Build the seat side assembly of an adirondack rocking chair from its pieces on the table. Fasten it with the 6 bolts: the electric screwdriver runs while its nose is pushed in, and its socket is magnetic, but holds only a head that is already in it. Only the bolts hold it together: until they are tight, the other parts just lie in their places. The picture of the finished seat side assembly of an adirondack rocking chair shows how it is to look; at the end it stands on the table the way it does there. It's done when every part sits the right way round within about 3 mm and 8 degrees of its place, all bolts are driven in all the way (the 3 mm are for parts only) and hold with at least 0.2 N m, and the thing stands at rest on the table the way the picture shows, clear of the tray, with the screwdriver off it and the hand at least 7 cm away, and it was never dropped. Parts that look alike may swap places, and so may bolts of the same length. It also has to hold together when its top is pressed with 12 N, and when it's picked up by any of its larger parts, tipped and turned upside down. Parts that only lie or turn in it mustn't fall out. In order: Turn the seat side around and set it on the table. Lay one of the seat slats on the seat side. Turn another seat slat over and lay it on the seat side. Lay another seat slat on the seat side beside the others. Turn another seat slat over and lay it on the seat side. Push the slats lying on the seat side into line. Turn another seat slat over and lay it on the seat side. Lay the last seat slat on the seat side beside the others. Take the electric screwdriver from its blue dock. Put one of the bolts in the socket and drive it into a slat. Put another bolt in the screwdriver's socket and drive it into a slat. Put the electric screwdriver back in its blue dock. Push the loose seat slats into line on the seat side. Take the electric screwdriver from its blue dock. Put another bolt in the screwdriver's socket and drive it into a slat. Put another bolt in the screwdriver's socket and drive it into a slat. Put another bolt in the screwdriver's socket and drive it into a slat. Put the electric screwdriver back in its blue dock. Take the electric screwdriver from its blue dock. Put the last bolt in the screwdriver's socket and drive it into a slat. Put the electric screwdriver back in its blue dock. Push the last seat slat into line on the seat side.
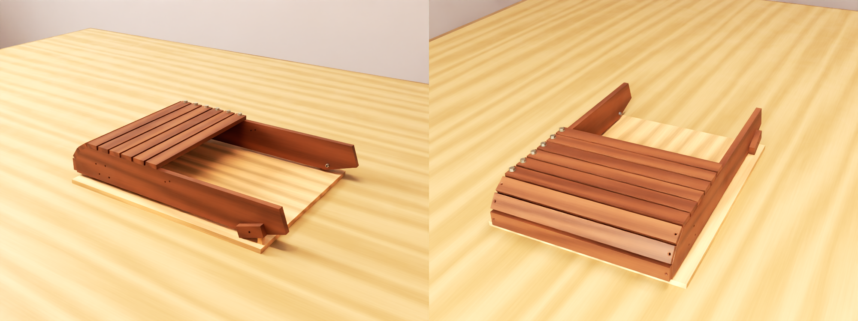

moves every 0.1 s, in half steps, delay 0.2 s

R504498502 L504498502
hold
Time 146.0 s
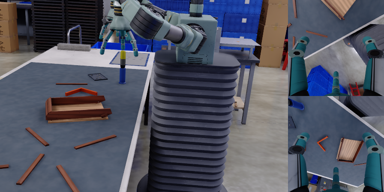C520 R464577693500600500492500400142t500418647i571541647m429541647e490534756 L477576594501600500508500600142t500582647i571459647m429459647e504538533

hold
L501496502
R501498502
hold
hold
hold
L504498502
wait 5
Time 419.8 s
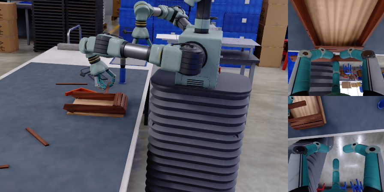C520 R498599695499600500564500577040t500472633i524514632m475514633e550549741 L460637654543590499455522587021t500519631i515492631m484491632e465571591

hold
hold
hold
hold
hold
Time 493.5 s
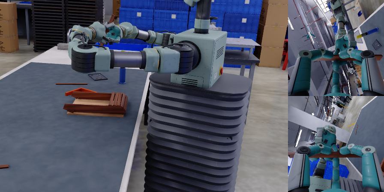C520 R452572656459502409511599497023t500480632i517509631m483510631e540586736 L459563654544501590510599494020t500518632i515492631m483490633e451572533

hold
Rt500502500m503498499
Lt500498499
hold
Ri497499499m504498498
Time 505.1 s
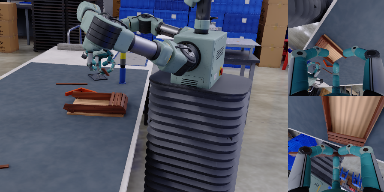C520 R455624659532588467551513585017t500484631i514507631m484510633e501559694 L455595582508598517468519407039t500528632i524486633m476486633e471541505

R508554501545492482500 L507512477
R507536502530494489500e476544432 L505504491493500503500
R506518501
R506508501507498497500
hold
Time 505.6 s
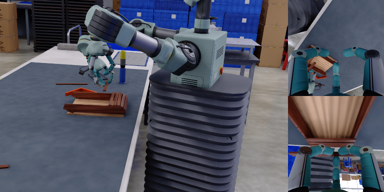C520 R456637660547588499545477586017t500484631i514507631m484510633e494566676 L456599574501600500467500406039t500528632i524486633m476486633e472538506

hold
hold
hold
hold
hold
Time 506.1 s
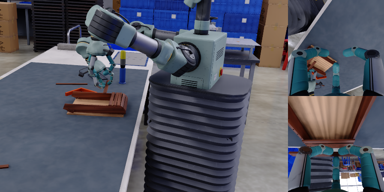C520 R456638660548588501544474586017t500484631i514507631m484510633e494567675 L456599575500600500467500406039t500528632i524486633m476486633e472538506

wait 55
R506506501
R507514497498500501500
R509536492497502500500e497540500
R512554490494502499500
R512566490
R508566494496502498500
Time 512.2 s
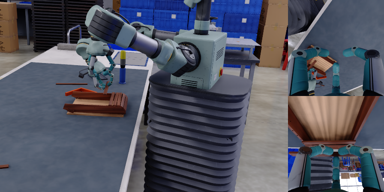C520 R456641659548588501544475586017t500484631i514507631m484510633e494570676 L456599575500600500467500406039t500528632i524486633m476486633e472538506

R506554495
R506542498
R504526499
R504514499
hold
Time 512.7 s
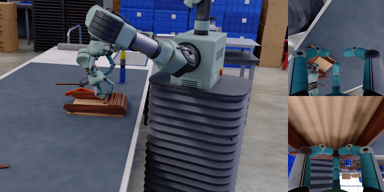C520 R457653658549587498545476586017t500484631i514507631m484510633e493579674 L456599575500600500467500406039t500528632i524486633m476486633e472538506

hold
hold
hold
hold
hold
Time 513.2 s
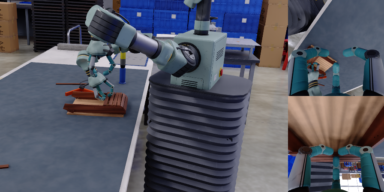C520 R457654658549587498545476586017t500484631i513507630m484510633e493580674 L456599575500600500467500406039t500528632i524486633m476486633e472538506

hold
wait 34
R506496501
R507494502
R505494503
R505496503
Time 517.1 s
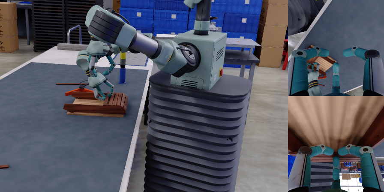C520 R457654658549587498545476586017t500484631i513507630m484510633e493580674 L456599575500600500467500406039t500528632i524486633m476486633e472538506

R505500503
R506502501
hold
hold
hold
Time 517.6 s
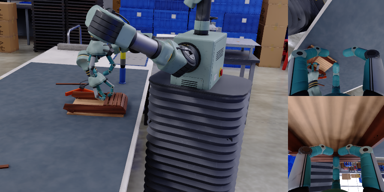C520 R457654658549587498545477586017t500484631i513507630m484510633e493580674 L456599575500600500467500406039t500528632i524486633m476486633e472538506

hold
Rm504497497
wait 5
Rt500498501i502502502m501499499
Rt500495501i505503502m498500499
Rt500494502i505504503m497501500
Ri505504502
hold
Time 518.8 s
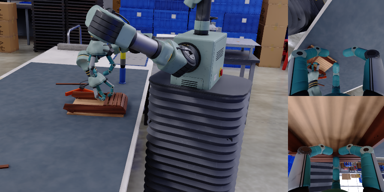C520 R457654658549587498545476586023t500480632i516509632m483510632e493580674 L456599575501600500467500406039t500528632i524486633m476486633e472538506

Rt500496500i504503500m496502500
Ri503502500
hold
hold
Rt500497500i503501500m497502500
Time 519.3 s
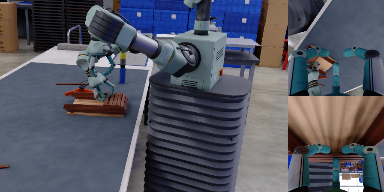C520 R457654658549587498545476586034t500475633i521513633m478512632e493580674 L456599575500600500467500406039t500528632i524486633m476486633e472538506

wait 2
Ri501501500
Rt500494502i506504503m494504503
R506496501t500491508i513508513m487508513
R507492499t500479513i519511513m481511513
R507490499t500474511i519511509m482510509
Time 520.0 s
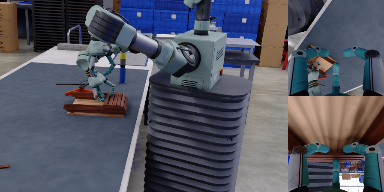C520 R457654658549587498545476586045t500470634i526515634m473515634e493580674 L456599575500600500467500406039t500528632i524486633m476486633e472538506

R507486499i515508503m486508503
R506482501t500489502i509505501m491505501
R506476501
R506470501
R506470498
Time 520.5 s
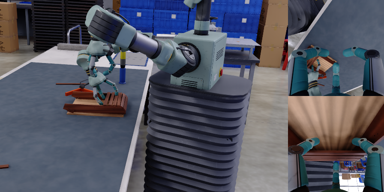C520 R457653658549587498545476586098t500442647i549528647m451528646e494578675 L456599575500600500467500406039t500528632i524486633m476486633e472538506

R507474492
R507482484500498500500
R508488478
R510494474502496499500
R510496477
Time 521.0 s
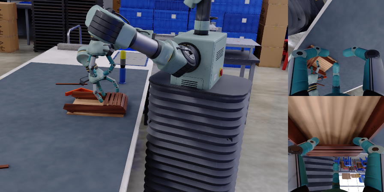C520 R457648656549587498545477586100t500442647i550529647m450529646e494575675 L456599575500600500467500406039t500528632i524486633m476486633e472538506

R509498482
R507498492501498502500
hold
hold
hold
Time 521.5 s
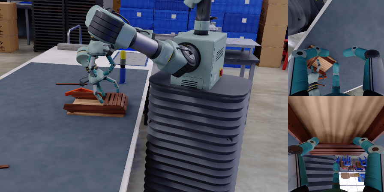C520 R458648653549587500543476587100t500442647i550529647m450529646e493574674 L456599575500600500467500406039t500528632i524486633m476486633e472538506

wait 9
R507498499
R510496500
R516496500
R520496502
R520496502
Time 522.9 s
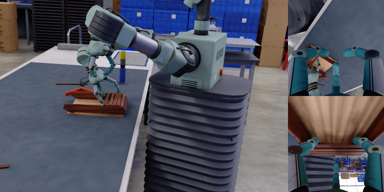C520 R458648653549587500543476587100t500442647i550529647m450529646e493574675 L456599575500600500467500406039t500528632i524486633m476486633e472538506

R517496502
R514496501
hold
R508498501
hold
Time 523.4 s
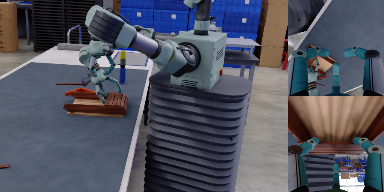C520 R461648653549587500543476587100t500442647i550529647m450529646e494572678 L456599575500600500467500406039t500528632i524486633m476486633e472538506

R506496501
R503494500
R498484501
R494476502
R494466502
R497460503t500507500i496498500m505497500
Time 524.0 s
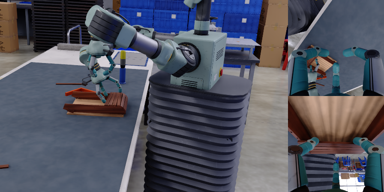C520 R461646653549587500543476587100t500442647i550529647m450529646e494571678 L456599575500600500467500406039t500528632i524486633m476486633e472538506

R501458502500500503500
R507462502499500508500t500511500i491495500m509495500
R513470503499500518500t500502500i495497500m505497500
R518478503500500528500t500510499i484491498m516491498
R521482504501502536500t500523495i470483492m530483492
